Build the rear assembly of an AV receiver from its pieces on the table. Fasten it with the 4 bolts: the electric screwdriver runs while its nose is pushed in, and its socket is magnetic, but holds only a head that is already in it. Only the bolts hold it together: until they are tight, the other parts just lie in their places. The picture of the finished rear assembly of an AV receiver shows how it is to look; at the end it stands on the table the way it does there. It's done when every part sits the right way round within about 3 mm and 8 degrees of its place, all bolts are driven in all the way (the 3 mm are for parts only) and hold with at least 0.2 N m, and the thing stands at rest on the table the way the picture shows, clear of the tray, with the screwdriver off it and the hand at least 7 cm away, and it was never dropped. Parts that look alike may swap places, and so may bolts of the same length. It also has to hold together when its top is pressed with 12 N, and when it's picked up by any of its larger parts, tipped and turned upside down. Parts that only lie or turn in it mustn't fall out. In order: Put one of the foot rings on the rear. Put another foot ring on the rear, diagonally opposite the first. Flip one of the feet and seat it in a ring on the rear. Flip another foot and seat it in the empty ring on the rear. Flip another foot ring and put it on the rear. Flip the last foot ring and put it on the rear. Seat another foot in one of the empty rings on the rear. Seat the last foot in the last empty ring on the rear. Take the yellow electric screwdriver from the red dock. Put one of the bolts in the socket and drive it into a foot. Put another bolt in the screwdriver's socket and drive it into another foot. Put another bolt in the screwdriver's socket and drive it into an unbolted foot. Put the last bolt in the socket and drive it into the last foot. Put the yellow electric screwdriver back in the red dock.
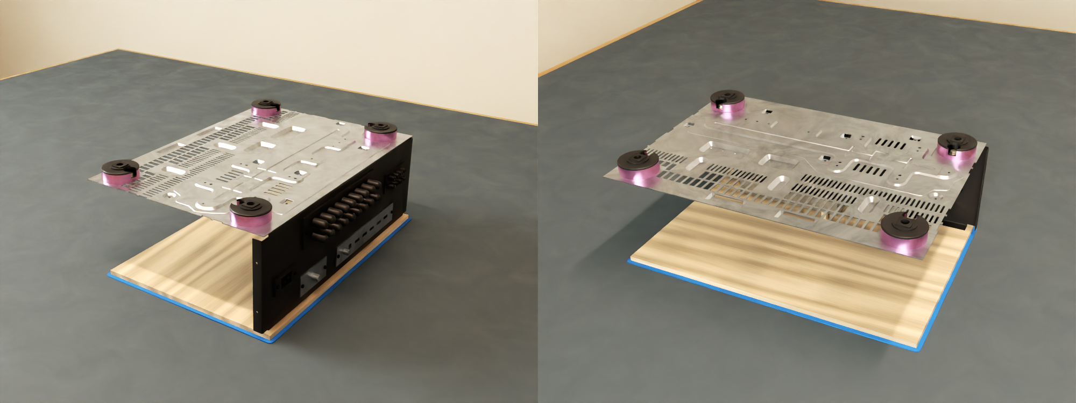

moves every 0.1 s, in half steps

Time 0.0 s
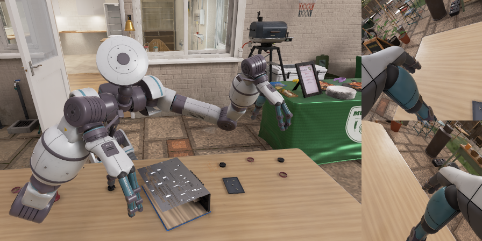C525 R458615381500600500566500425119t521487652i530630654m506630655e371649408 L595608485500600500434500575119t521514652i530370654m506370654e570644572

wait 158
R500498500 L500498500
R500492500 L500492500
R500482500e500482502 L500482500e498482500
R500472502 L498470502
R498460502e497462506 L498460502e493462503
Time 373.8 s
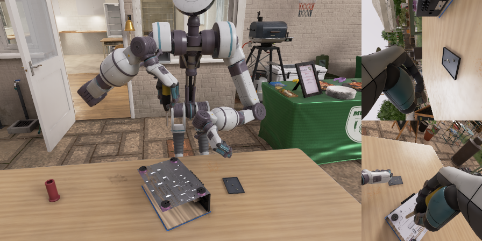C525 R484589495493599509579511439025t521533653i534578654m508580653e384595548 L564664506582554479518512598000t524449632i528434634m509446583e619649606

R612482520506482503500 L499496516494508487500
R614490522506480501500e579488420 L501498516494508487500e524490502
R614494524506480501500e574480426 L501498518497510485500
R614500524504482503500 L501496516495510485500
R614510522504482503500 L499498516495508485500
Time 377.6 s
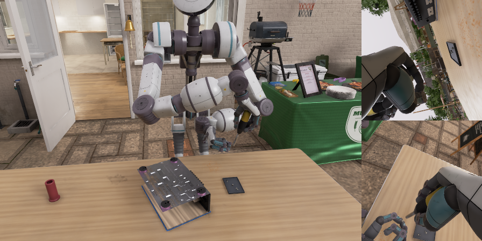C525 R574628513472595512596528497025t520534653i534578654m508580654e458607517 L565662517587516454544516588000t524449632i528434634m509446583e632643612

R484504509
R489506506
R493506503
R498504500
R500502500
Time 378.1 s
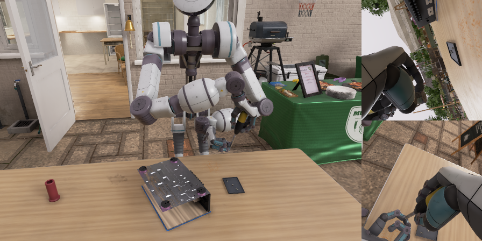C525 R571630514472595512596528497025t520534653i534578654m508580654e456608519 L565662517587516454544516588000t524449632i528434634m509446583e632643612

hold
hold
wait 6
R498498500
Lt501498500
R498500498
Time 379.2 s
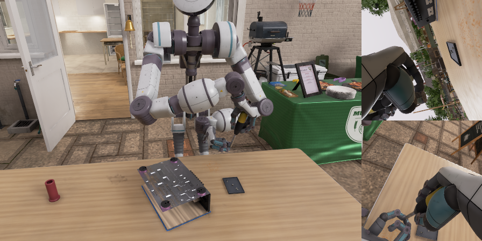C525 R571630514472595512596528497025t520534653i534578654m508580654e455609519 L565662517587516454544516588000t524449633i528434634m509446583e632643612

hold
R500498500 Li501503498
hold
R500498500
R500500500
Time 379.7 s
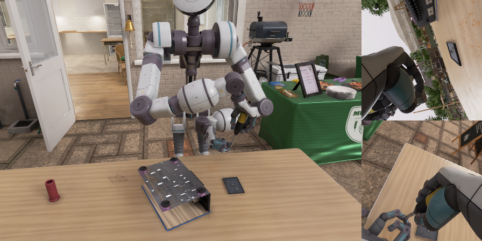C525 R571631514472595512596528497025t520534653i534578654m508580654e455609519 L565662517587516454544516588000t525449633i528433635m509446583e632643612

hold
hold
hold
hold
hold
R500500500
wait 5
R500498502
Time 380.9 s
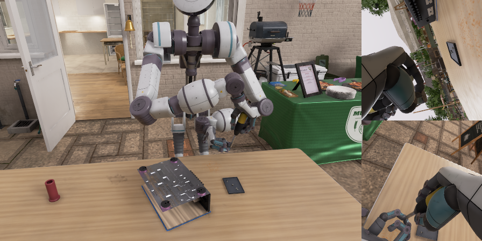C525 R571631514472595512596528497025t520534653i534578654m508580654e455609519 L565662517587516454544516588000t525449633i528433635m509446583e632643612

R498500502
R495500503498500498500
R489498504497500493500
R488496508495496491500i498485495
R487498506498488489500
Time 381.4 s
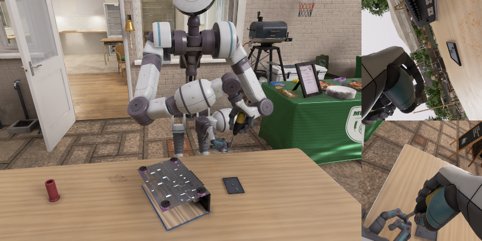C525 R569631515476597510597524498024t520534653i534578654m508580654e452610520 L565662517587516454544516588000t525449633i528433635m509446583e632643612

R491500505502478490500
R494502501503474492500
R496500499505470493500
R496498497509462494500
R496498497509462495500
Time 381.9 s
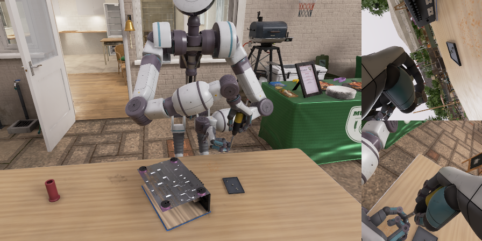C525 R568631515481598508595517525024t520534653i534577654m508580654e450610521 L565662517587516454544516588000t525449633i528433635m509446583e632643612

R500500500502490500500
R502500502495520503500 Lt500498499
R502498502493538505500m500484493
R499498504491540503500
R499498504491540503500
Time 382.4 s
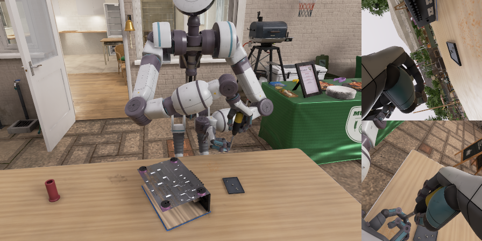C525 R568632516480598508598520505024t520534653i535577654m509580654e449611521 L565662517587516454544516588000t525449633i528433635m509446583e632643612

R501500504491538505500
R504500503493538505500
R503498505491538505500t505532489
R503498505491538505500
R502498502491538505500
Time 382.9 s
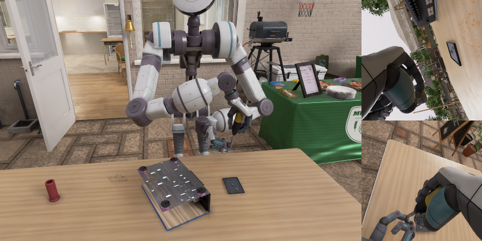C525 R569632516479597508593523471024t521534653i535577654m509580654e449613522 L565662517587516454544516588000t525449633i528433635m509446583e632643612

R502500502491540505500
R502500500491540505500
R504498503491538505500
R502498502491538505500
R502500502491538505500
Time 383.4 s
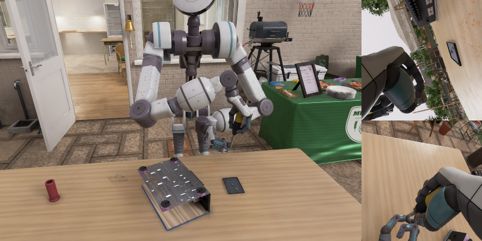C525 R569632517479597509577522440024t521534653i535577654m509580654e453615524 L565662517587516454544516588000t525449633i528433635m509446583e632643612

R502500502491538505500
R500498502491536503500
R497498506490534498500 L500498500
R495500507488534498500
R495500507488532498500
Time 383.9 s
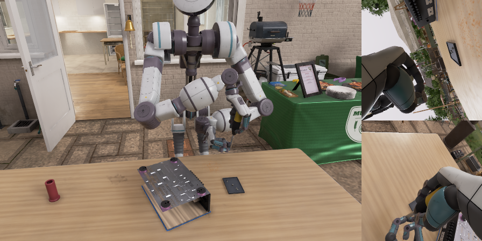C525 R569632517482598507554516417024t521534653i535577654m509580654e458619526 L565662517587516454544516588000t525449633i528433635m509446583e632643612

R493498505490528496500
R493500503493526495500
R493500505493524495500
R491500506491524492500
R488500508492520490500
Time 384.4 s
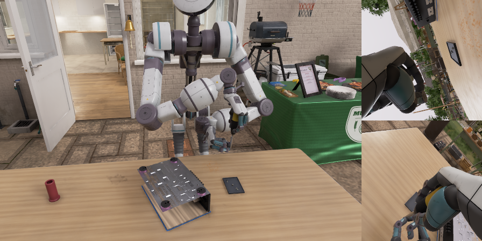C525 R567632518488599505537509407024t521534653i535577654m509580654e459623529 L565662517587516454544516588000t525449633i528433635m509446583e632643612

R484502507492518488500
R484502507492518488500
R484502507492512488500
R491502506495490493500
R491502503497470495500 Lt500497498i500504498m500499499
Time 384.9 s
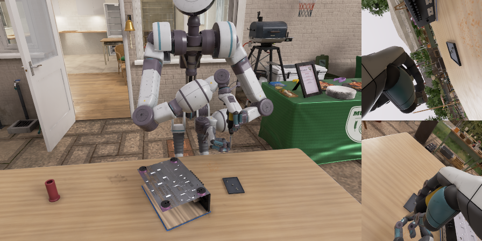C525 R564632520498600499532500405024t521534653i535577654m509580654e454626534 L565662517587516454544516588000t525450633i528434634m509446583e632643612

R493500503496460497500 Lm500499498
R489502502497460495500 Lt500496498i501505498m500499497
R494500501498460498500
R496500501498460500500 Lm500500498
R498500500498458500500 Lm500500498
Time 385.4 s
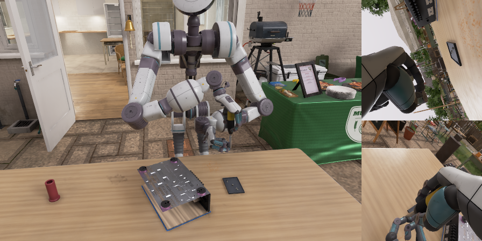C525 R563632520500600496562497421024t521534653i535577654m509580654e441622532 L565662517587516454544516588000t526450633i528434635m509445580e632643612

R496500497500458500500
R496500497500458500500
R496498497500460500500 Lt499495497
R496500499500460500500
R498498498500464500500
